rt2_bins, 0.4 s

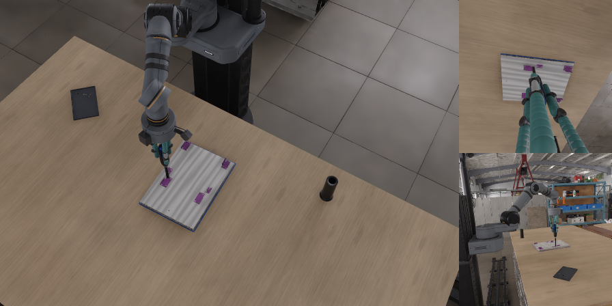R 603 220 159, 2 -1 -100, -60 -80 0, 30. Base. Camera 1207 814 1475, -46 -27 -84, -52 85 2

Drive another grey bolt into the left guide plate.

0 129 128 131 128 128 128 235 128 128 128
